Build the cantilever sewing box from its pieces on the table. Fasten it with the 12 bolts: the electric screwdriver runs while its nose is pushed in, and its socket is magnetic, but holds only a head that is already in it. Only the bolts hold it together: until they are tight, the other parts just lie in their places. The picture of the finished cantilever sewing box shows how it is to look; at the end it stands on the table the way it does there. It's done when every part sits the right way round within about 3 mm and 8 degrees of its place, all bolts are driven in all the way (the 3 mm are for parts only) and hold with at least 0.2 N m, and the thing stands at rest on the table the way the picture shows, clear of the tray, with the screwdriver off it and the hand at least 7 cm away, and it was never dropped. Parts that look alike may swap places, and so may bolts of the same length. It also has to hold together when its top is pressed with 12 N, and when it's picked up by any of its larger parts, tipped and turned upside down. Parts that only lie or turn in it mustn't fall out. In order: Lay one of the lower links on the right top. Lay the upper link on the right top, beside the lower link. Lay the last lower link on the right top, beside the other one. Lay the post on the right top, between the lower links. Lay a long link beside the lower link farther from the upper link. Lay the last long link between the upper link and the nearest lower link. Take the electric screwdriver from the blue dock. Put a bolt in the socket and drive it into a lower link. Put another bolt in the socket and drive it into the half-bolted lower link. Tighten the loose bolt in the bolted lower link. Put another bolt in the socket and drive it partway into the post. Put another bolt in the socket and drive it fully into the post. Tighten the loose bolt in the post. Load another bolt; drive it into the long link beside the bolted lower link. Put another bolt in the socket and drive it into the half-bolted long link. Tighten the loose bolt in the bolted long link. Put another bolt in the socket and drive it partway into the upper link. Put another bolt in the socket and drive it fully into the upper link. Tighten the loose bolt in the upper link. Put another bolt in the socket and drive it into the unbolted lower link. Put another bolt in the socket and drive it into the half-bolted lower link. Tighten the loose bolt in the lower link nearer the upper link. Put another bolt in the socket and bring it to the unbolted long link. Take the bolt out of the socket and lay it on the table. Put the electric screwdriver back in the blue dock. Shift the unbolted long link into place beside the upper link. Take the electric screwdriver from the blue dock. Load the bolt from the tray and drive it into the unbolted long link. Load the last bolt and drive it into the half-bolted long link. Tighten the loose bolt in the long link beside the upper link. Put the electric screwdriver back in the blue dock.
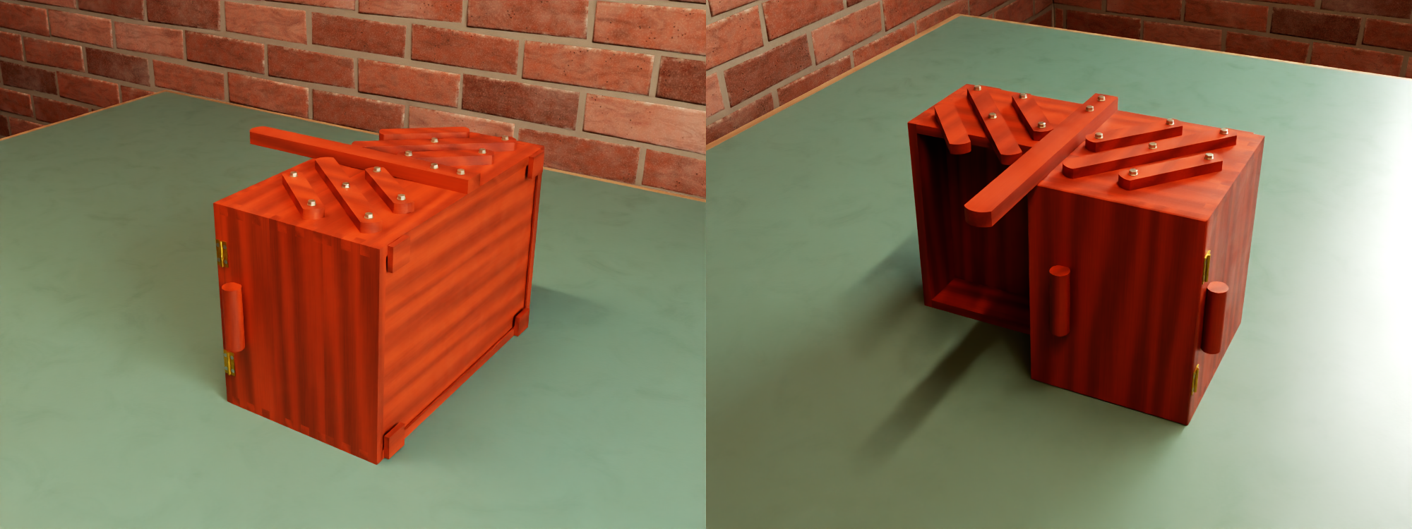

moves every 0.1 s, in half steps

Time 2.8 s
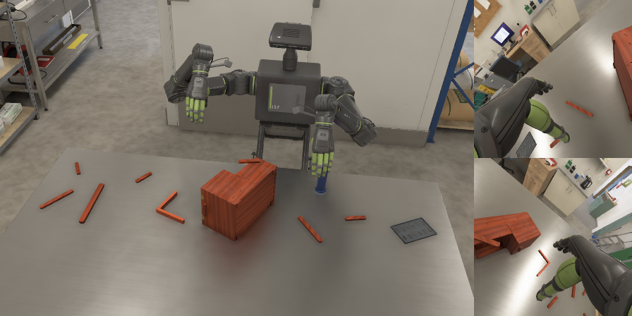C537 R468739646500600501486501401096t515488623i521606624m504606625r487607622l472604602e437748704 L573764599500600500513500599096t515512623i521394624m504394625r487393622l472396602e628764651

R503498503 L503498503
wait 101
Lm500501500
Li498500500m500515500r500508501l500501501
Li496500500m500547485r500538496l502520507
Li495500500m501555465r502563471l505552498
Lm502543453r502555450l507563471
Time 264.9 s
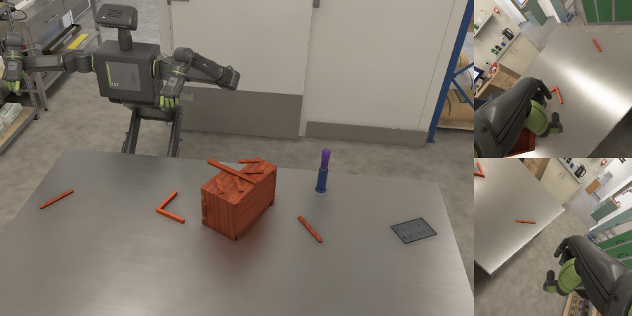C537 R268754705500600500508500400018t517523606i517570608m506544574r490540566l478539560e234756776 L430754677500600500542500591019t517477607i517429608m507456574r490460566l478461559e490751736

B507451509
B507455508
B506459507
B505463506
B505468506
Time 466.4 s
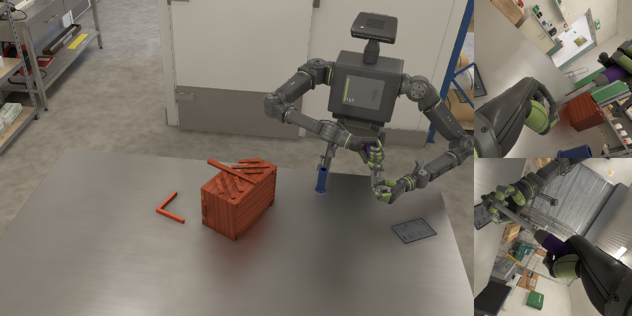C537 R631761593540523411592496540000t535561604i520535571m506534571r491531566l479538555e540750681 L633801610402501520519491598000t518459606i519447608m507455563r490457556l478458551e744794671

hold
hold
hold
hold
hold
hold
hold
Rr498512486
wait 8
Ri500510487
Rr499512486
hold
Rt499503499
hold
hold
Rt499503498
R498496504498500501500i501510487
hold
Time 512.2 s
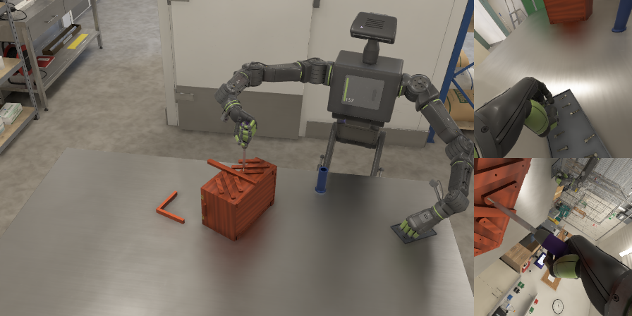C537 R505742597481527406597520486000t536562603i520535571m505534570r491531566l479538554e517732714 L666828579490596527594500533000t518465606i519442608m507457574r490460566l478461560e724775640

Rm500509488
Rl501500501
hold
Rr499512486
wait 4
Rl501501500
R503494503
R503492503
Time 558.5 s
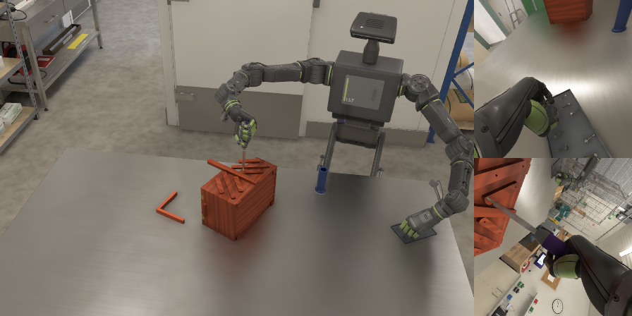C537 R505741598481526405597520486000t535562603i519535571m505534570r491531565l479538555e517733714 L666828579490596527594500533000t518465606i519442608m507457574r490460566l478461560e724775640

R503484503
R503484503
R501486502
R501490502
hold
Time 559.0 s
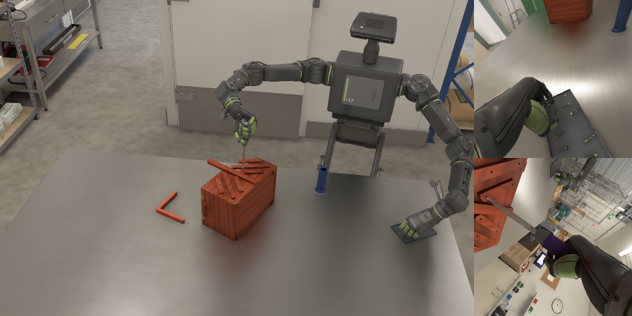C537 R505738598481526405597520486000t535562603i519535571m505534570r491531565l479538555e517732713 L666828579490596527594500533000t518465606i519442608m507457574r490460566l478461560e724775640

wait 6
Rm501509488
Rr500512486
hold
hold
Rm500509488
hold
Rr499512486
hold
hold
Rm499509488
Rr498512486
hold
hold
hold
hold
Ri502509486
hold
Rm500509488
hold
hold
hold
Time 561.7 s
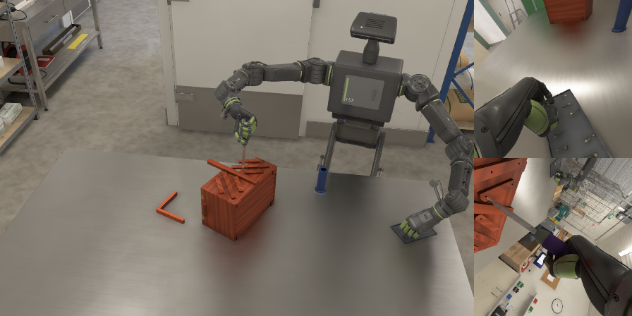C537 R505738598481526405597520486000t535562603i520535571m505534570r491531565l479538555e517732713 L666828579490596527594500533000t518465606i519442608m507457574r490460566l478461560e724775640

hold
Rr499512486
hold
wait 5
Rm501509488
Rl501500499
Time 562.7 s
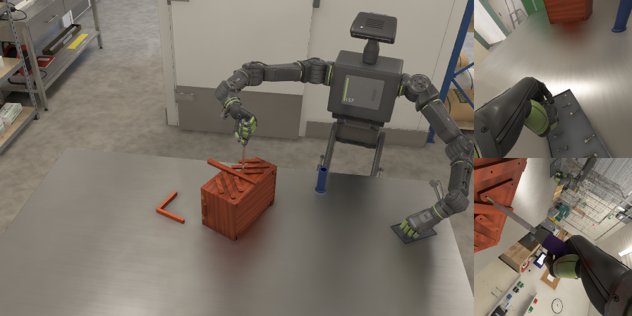C537 R505738598481526405597520486000t535562603i520535571m506534570r491531565l479538554e517732713 L666828579490596527594500533000t518465606i519442608m507457574r490460566l478461560e724775640

hold
hold
hold
Rm500509488r499512487
hold
Rl501500500
hold
Rm499509488
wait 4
Ri501509487
hold
hold
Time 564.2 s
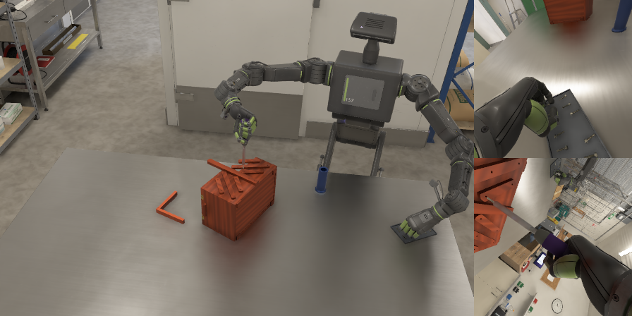C537 R505738598481526405597520486000t535562603i519535571m505534570r491531566l479538554e517732713 L666828579490596527594500533000t518465606i519442608m507457574r490460566l478461560e724775640

Rl501500500
hold
hold
hold
hold
Rm500509488l501501501
hold
Rr499512486
Rl501500500
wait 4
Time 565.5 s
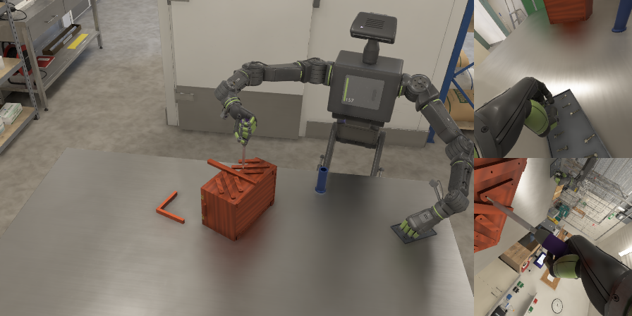C537 R505738598481526405597520486000t535562603i519535571m505534570r491531566l479538555e517732713 L666828579490596527594500533000t518465606i519442608m507457574r490460566l478461560e724775640

Rm501509487
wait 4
Rm500509488
hold
Ri502509486l501500499
hold
hold
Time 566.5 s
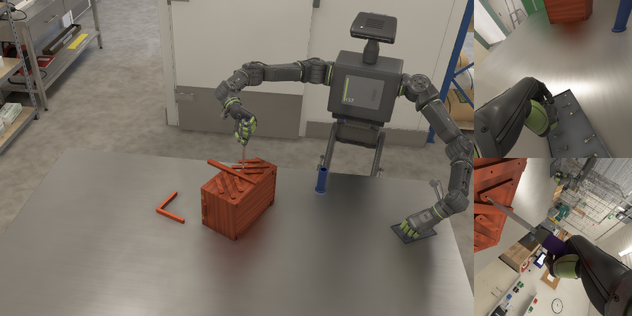C537 R505738598481526405597520486000t535562603i520535571m506534570r491531566l479538554e517732713 L666828579490596527594500533000t518465606i519442608m507457574r490460566l478461560e724775640

Rm499509488
Rl501500500
hold
hold
hold
hold
Rm500509488
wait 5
Ri501509486
Rl501500501
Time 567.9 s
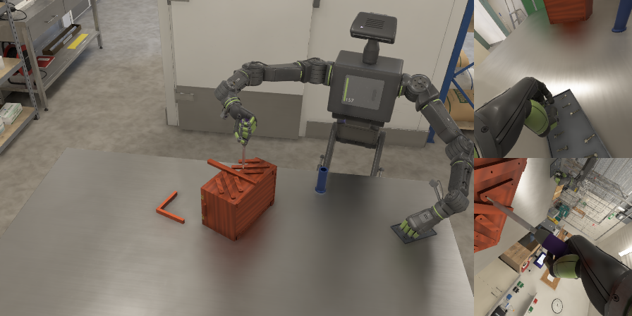C537 R505738598481526405597520486000t535562603i519535571m505534570r491531566l479538555e517732713 L666828579490596527594500533000t518465606i519442608m507457574r490460566l478461560e724775640

hold
hold
hold
hold
Rl501500500
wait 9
Rl501501499
hold
Ri502509487
hold
hold
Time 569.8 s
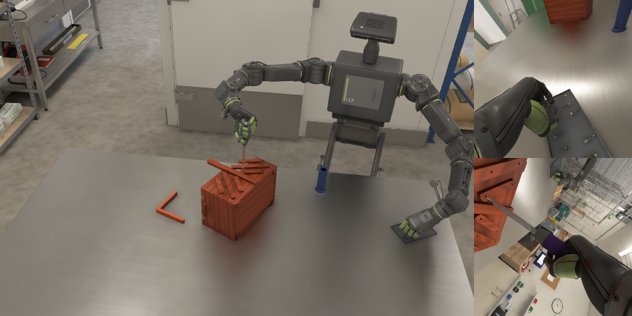C537 R505738598481526405597520486000t535562603i520535571m505534570r491531566l479538554e517732713 L666828579490596527594500533000t518465606i519442608m507457574r490460566l478461560e724775640

hold
Rl501500500
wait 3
Rm501509488
Rl501500501
hold
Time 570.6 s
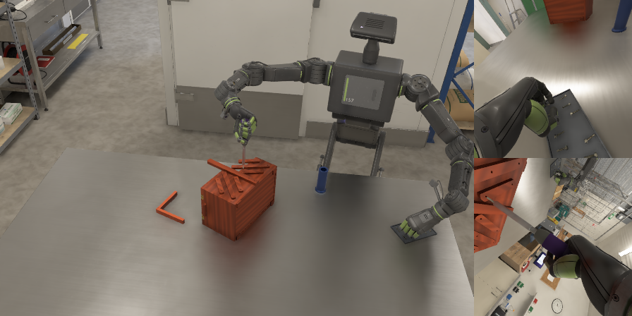C537 R505738598481526405597520486000t536562603i520535571m506534570r491531566l479538555e517732713 L666828579490596527594500533000t518465606i519442608m507457574r490460566l478461560e724775640

hold
Ri501509487
Rm500509488
hold
hold
Rm499509488l501500500
hold
hold
Rl501500499
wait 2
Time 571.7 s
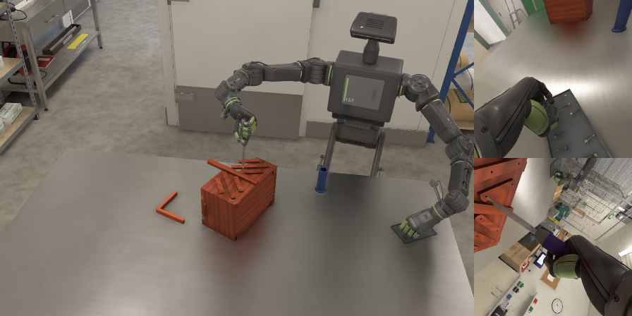C537 R505738598481526405597520486000t535562603i519535571m505534570r491531566l479538554e517732713 L666828579490596527594500533000t518465606i519442608m507457574r490460566l478461560e724775640

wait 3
Rl501500500
Rr498512486
Rm500510489
hold
hold
Rr499512486
hold
R504498505500500500500
R505498509499500498500i502509486
R504498515497500497500m501509488
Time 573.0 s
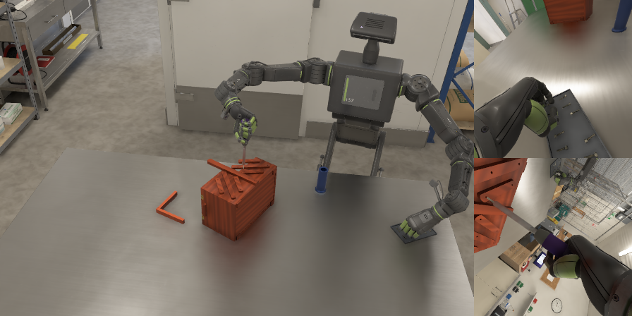C537 R505739598481526405597520486000t535562603i519535571m505534571r491531566l479538554e517732714 L666828579490596527594500533000t518465606i519442608m507457574r490460566l478461560e724775640

R505498519496498498500
R506498516496500498500r499512486
R505496512m500509488
R504496507
hold
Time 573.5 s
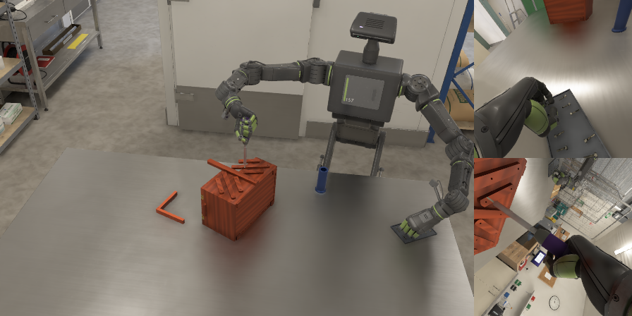C537 R506739601481523405597518485000t535562603i520535571m506534570r491531566l479538554e515734719 L666828579490596527594500533000t518465606i519442608m507457574r490460566l478461560e724775640

hold
hold
hold
Rl501500501
hold
Rm499509488
Ri501509486
Rl501500500
hold
R503496503
hold
hold
hold
Rl501501499
Rm500509487
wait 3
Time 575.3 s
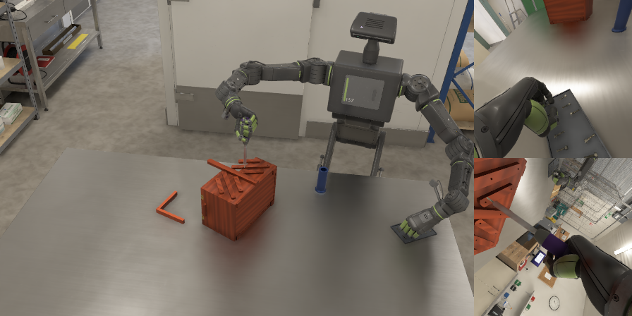C537 R506739601481523405597518485000t535562603i519535571m505534570r491531565l479538554e515734719 L666828579490596527594500533000t518465606i519442608m507457574r490460566l478461560e724775640

Rl501500500
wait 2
Rm501509488
hold
Rl501499500
Rr500512486
Rm500509488
Rl501500500
Rr499512486
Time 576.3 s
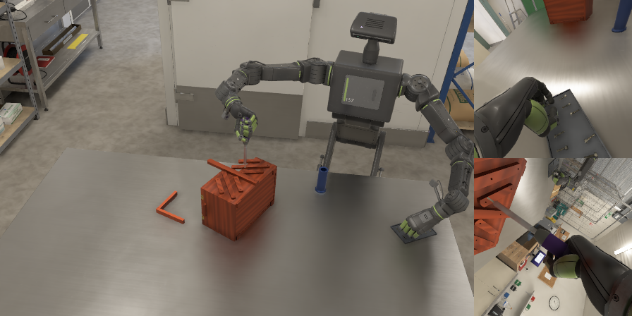C537 R506739601481523405597518485000t535562603i519535571m506534570r492531565l479537554e515734719 L666828579490596527594500533000t518465606i519442608m507457574r490460566l478461560e724775640

R502498499
R502500493
R502500490i502509487l501501500
R501500492500500500500
R501500494m499509488
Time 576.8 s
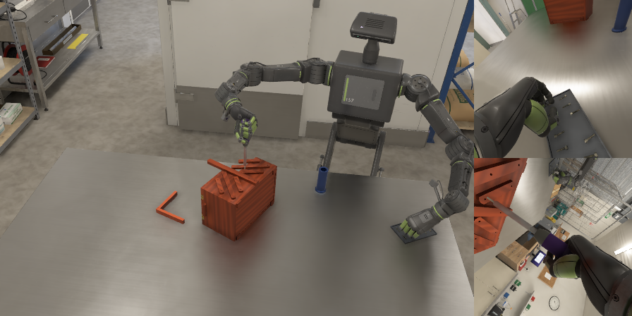C537 R506739599481523404597518485000t535562603i520535571m506534570r491531565l479538555e516734716 L666828579490596527594500533000t518465606i519442608m507457574r490460566l478461560e724775640

R501500494
R502498496
R502498499r498512486
R501498502
R503500503
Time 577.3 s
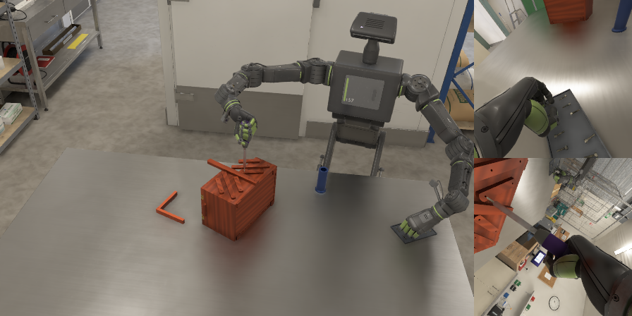C537 R506740598481523404597518485000t535562603i520535571m505534570r491531565l479538555e516734715 L666828579490596527594500533000t518465606i519442608m507457574r490460566l478461560e724775640

hold
R501500502m500509488
hold
R503498503
R503498503
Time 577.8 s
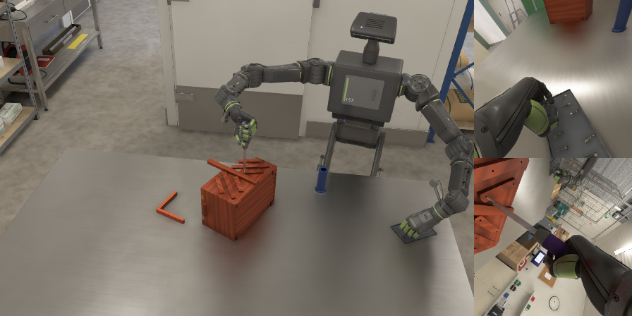C537 R506741597481523404597518485000t535562603i520535571m505534570r491531565l479538555e516734715 L666828579490596527594500533000t518465606i519442608m507457574r490460566l478461560e724775640

R501500504
R503502503
R501496502
R501496502r499512487
hold
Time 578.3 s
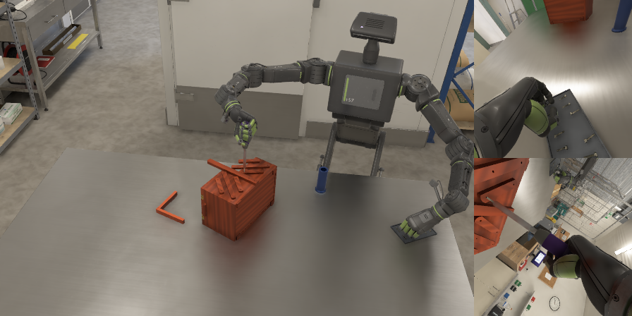C537 R506741597481523405597518486000t535562603i520535571m505534570r491531565l479538555e517734714 L666828579490596527594500533000t518465606i519442608m507457574r490460566l478461560e724775640

hold
hold
hold
Ri501509486l501500500
hold
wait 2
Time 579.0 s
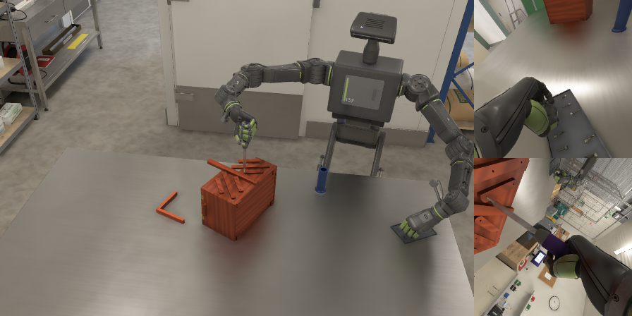C537 R506741598481523404597518485000t535562603i519535571m505534570r491531566l479538555e516735715 L666828579490596527594500533000t518465606i519442608m507457574r490460566l478461560e724775640

Rm501509488r500512486
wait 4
Rm500509488r499512486
hold
hold
hold
Rm499509488
Rr498512486
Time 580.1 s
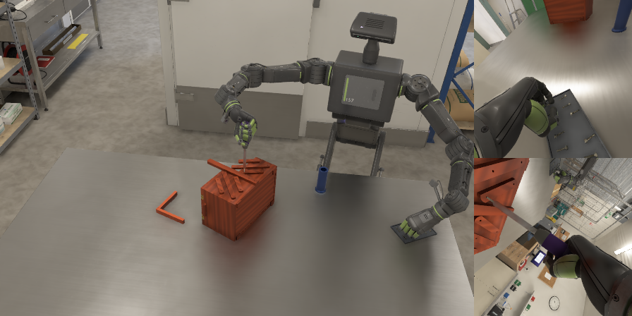C537 R506741598481523404597518485000t535562603i519535571m505534570r491531566l479538555e516734715 L666828579490596527594500533000t518465606i519442608m507457574r490460566l478461560e724775640

hold
hold
Ri502509487
hold
hold
Rl501499499
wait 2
R503494503m500510488l501500500
R503492503
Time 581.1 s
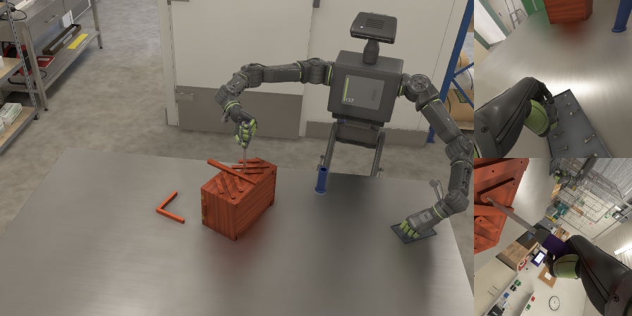C537 R506741598481523404597518485000t535562603i520535571m505534570r491531565l479537554e516734715 L666828579490596527594500533000t518465606i519442608m507457574r490460566l478461560e724775640

Rr499512486
R501494502
R501496502l501501500
R503498503
hold
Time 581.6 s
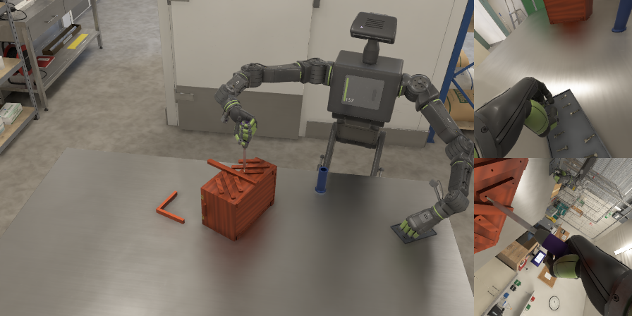C537 R506740597481523404597518485000t535562603i520535571m505534570r491531565l479538554e516734715 L666828579490596527594500533000t518465606i519442608m507457574r490460566l478461560e724775640

R503500503m501509488
hold
R503500503
R503500503
R503496503
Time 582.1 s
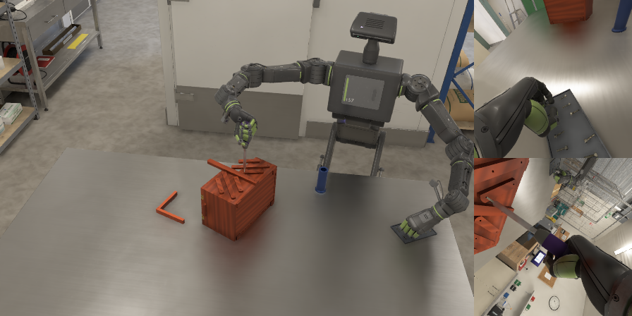C537 R506741598481523404597518485000t535562603i520535571m506534570r491531565l479538554e516735715 L666828579490596527594500533000t518465606i519442608m507457574r490460566l478461560e724775640

Ri501509487
R501496502m500509488r500512487
hold
hold
hold
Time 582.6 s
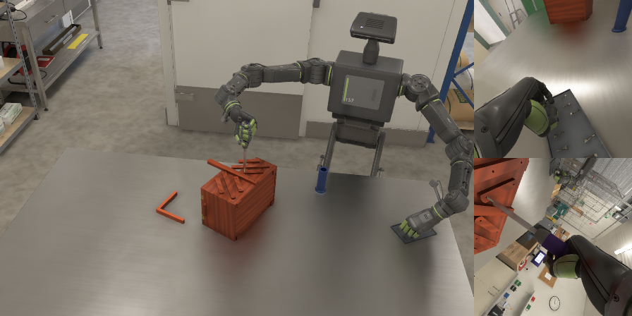C537 R506741598481523404597518485000t535562603i520535571m506534570r492531566l479538554e516734715 L666828579490596527594500533000t518465606i519442608m507457574r490460566l478461560e724775640

hold
Rm499509488r499512486
hold
hold
hold
hold
Rr498512486
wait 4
Rm500509488
hold
hold
hold
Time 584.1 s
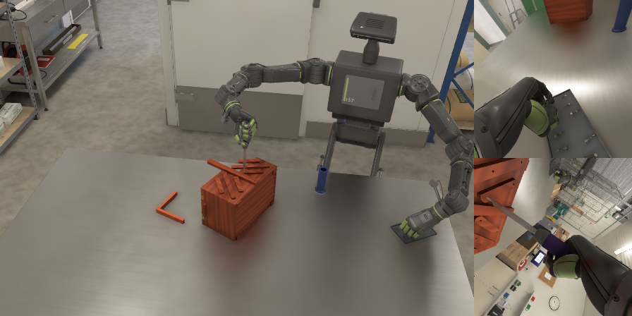C537 R506741598481523404597518485000t535562603i519535571m505534570r491531565l479538554e516735715 L666828579490596527594500533000t518465606i519442608m507457574r490460566l478461560e724775640

Rl501500501
Rr499512486
Rm501509488
hold
Rl501500500
R503494503i502509486
hold
R501494502
R501494502
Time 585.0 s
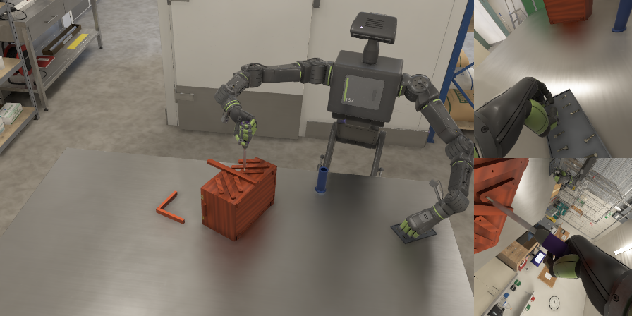C537 R506741598481523404597518485000t535562603i520535571m506534570r491531566l479538555e516734715 L666828579490596527594500533000t518465606i519442608m507457574r490460566l478461560e724775640

Rm500509488
R503498503r500512486
Rl501500499
R503500503
Rm499509488
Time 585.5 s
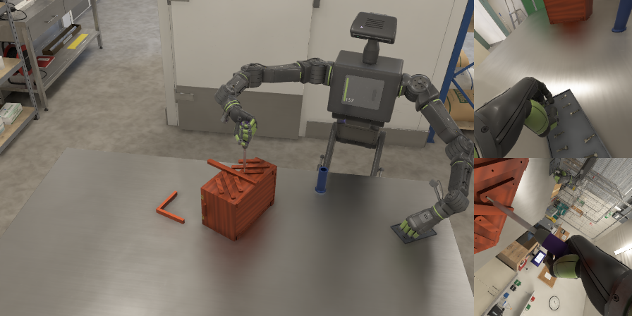C537 R506741598481523404597518485000t535562603i520535571m506534570r492531565l479538554e516735715 L666828579490596527594500533000t518465606i519442608m507457574r490460566l478461560e724775640

R501500502
R501500502r499512486
R503496503
Rl501500500
hold
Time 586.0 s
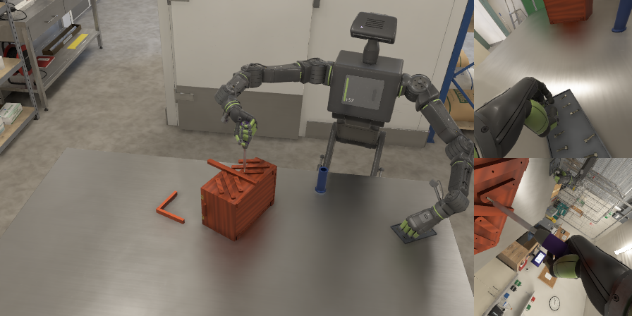C537 R506741597481523405597518485000t535562603i520535571m505534570r491531565l479538554e516735715 L666828579490596527594500533000t518465606i519442608m507457574r490460566l478461560e724775640

hold
Rr498512486
hold
Rl501501500
hold
hold
Rm500509488
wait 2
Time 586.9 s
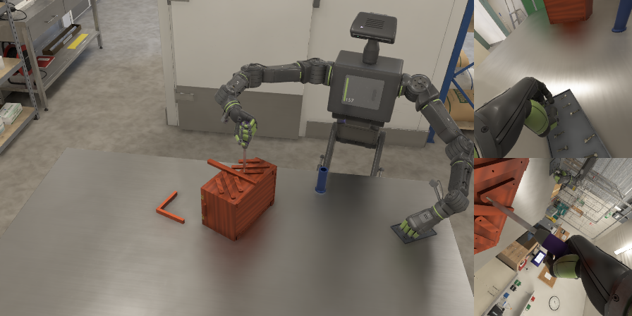C537 R506741598481523404597518485000t535562603i520535571m505534570r491531565l479538554e516735715 L666828579490596527594500533000t518465606i519442608m507457574r490460566l478461560e724775640

hold
Rl501500501
hold
Rr499512487
Ri501509487m501509488
hold
Rl501500500
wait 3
Rm500509488
hold
